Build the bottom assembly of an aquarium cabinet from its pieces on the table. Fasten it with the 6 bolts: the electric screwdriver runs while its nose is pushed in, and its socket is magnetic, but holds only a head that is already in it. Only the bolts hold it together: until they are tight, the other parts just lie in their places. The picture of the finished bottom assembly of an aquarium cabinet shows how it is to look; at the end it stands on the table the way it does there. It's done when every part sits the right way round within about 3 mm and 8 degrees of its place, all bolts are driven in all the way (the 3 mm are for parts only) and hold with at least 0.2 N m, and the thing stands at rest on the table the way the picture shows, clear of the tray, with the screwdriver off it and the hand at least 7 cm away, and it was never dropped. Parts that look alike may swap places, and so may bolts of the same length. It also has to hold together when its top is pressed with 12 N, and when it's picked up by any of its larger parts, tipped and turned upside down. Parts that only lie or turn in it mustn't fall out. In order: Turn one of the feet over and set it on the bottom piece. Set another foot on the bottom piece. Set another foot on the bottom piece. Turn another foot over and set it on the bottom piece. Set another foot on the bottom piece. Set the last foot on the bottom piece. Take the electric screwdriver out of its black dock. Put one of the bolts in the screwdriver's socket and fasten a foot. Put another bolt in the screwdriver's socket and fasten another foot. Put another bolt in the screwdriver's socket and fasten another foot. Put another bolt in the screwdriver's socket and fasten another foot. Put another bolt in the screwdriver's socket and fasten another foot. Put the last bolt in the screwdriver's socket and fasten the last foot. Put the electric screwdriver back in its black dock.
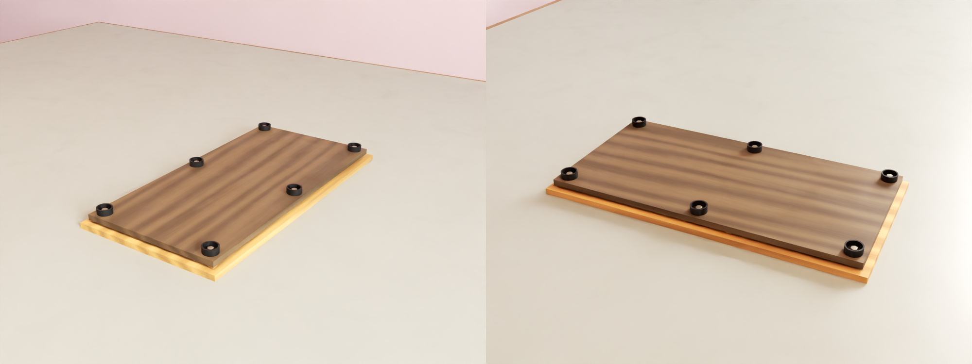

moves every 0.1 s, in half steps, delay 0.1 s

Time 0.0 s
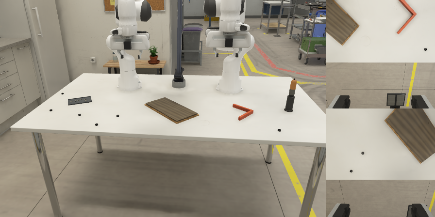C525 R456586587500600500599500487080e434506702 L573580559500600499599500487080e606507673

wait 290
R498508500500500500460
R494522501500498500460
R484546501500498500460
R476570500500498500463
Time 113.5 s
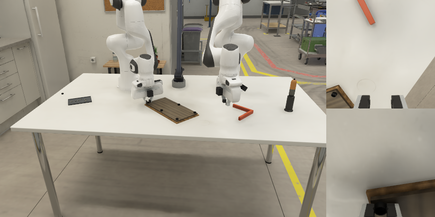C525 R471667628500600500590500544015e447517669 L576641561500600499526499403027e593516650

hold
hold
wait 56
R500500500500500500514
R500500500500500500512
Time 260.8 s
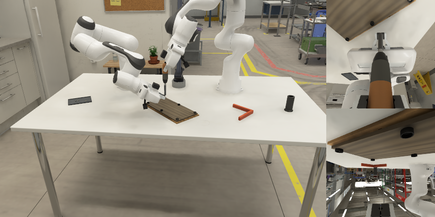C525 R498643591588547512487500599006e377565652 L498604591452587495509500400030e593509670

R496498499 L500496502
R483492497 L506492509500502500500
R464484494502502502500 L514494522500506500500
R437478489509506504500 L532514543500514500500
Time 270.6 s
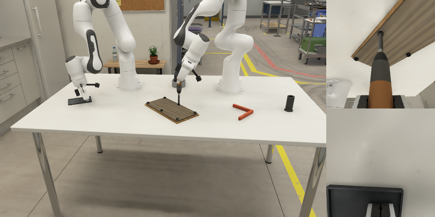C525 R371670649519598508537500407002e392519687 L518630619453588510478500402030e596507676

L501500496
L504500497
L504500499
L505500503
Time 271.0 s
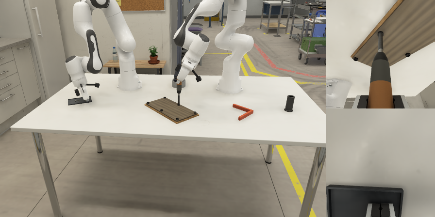C525 R371670649519598508537500407002e392519687 L518630618453588510478500402030e596507676

hold
L499500504
hold
L498500500
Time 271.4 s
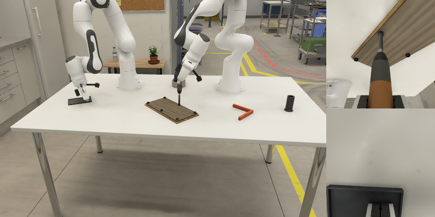C525 R371670649519598508537500407002e392519687 L519630618453588510478499402030e596507676

hold
hold
hold
hold
hold
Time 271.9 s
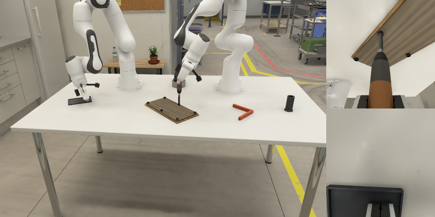C525 R371670649519598508537500407002e392519687 L518630619453588510478500402030e596507676

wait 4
L498500498
L497500496
L497500496
L498498498
hold
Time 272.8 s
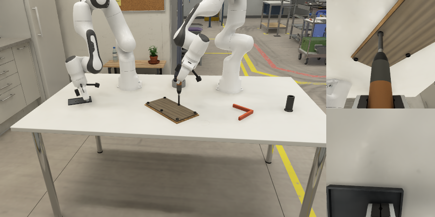C525 R371670649519598508537500407002e392519687 L518630618453588510478500402030e596508676

L500500502
hold
hold
hold
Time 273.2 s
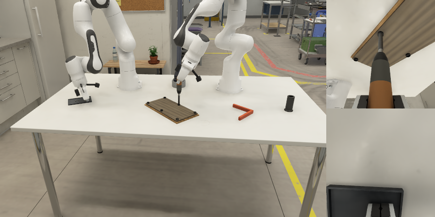C525 R371670649519598508537500407002e392519687 L518630618453588510478500402030e596507676

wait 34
R500500500
R500488500497500505500 L500502500
R500468500496500509500 L500504498
R499436496491498518500
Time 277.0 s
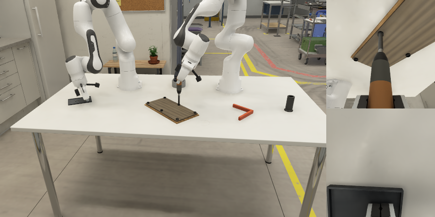C525 R371668649517598507537500407002e396517688 L518630618453588510478500402030e596508676

R499414492488494525500 L500506500
R505418481490482522500
R513438469494470511500 L500508502
R517456460498464502500 L500506500
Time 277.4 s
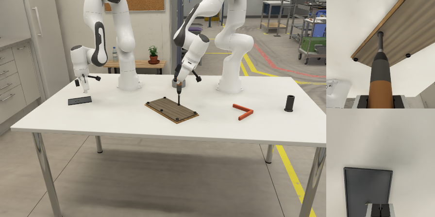C525 R371654647503600500543499410002e413509693 L518630618453588510478500402030e596508675

R516464454500462500500
R518472454500462498500
R518474456500462498500
R519476460497464496500
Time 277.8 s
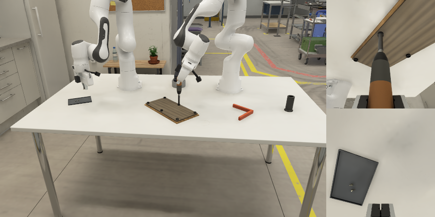C525 R374646638502600500566498425002e423508694 L518630618453588510478500402030e596508675

R519478460497464496500
R521480461498462498500
R526482463500462498500
R528484464498464498500
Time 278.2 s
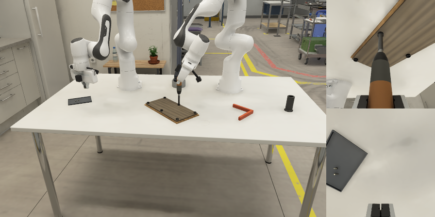C525 R379641629504600499584496446002e426507694 L518631618453588510478500402030e596508675

R529488468498464498500
R531492470498462498500
R533494471497462496500
R536496475497464496500
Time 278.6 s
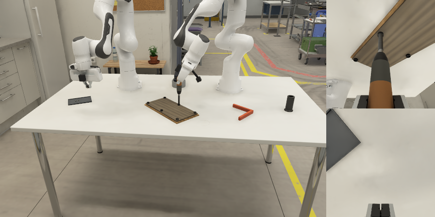C525 R385638622505600499596495472002e428507694 L518631618453588510479500402030e596508675

R536494475498464498500
R536496477498464498500
R537498479496462499500
R539500482495462497500
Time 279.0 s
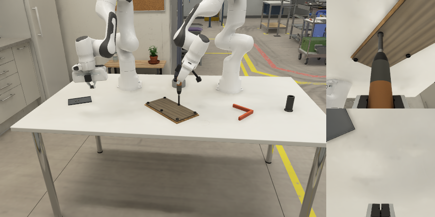C525 R393637617507600499600493499002e429507693 L518631618453588510478500402030e596508675

R542500484497464496500
R543500488498464498500
R543502490496464499500
R543504492496462499500
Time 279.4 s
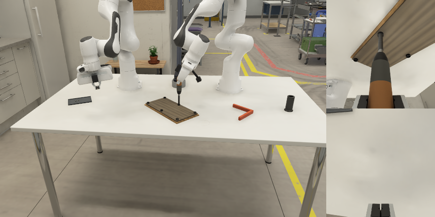C525 R401637614509600499596491527002e430507693 L518631618453588510478500402030e596508675

R544504496496462499500
R544504498495464497500
R543506500495464497500
R542508504496464499500
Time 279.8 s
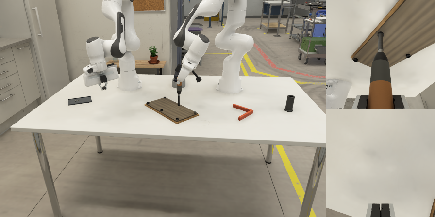C525 R411638612511599498584492553002e433507693 L518631618453588510478500402030e596508675

R544510506496464499500
R544512508496462499500
R543514510496462499500
R541516515495464497500
